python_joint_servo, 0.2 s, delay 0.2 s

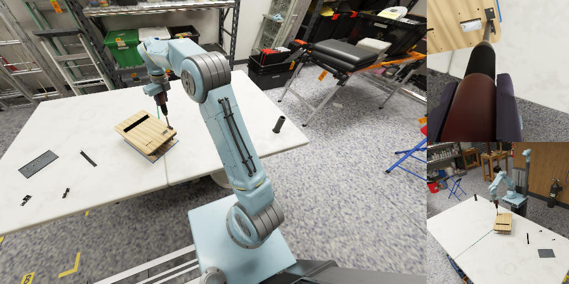R joints -12 37 8 66 -30 94 137, 627 179 274, -4 4 -100, 56 -83 -5, 34. Torso joints 451. Base. Camera 11 159 672, 59 -21 -78, -34 -94 0
arm.servo_j([-0.218, 0.654, 0.138, 1.150, -0.529, 1.640, 2.396])
arm.gripper.move(0.034)
torso.move(0.451)
base.move(0.000, 0.000, 0.000)

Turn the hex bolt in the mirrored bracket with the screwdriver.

arm.servo_j([-0.279, 0.630, 0.020, 1.192, -0.449, 1.622, 2.821])
arm.gripper.move(0.024)
